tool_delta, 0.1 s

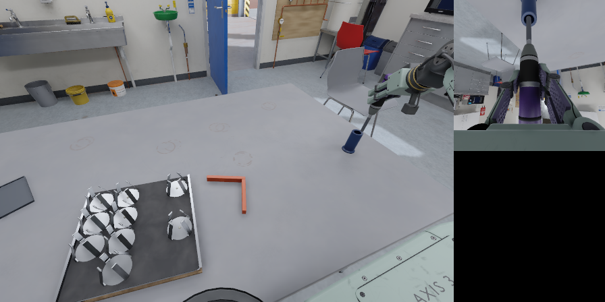R 495 299 595, 10 69 72, -99 -1 15, 32. Base. Camera 541, 0 67 74, 100 0 0

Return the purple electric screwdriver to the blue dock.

R506501525501500501488
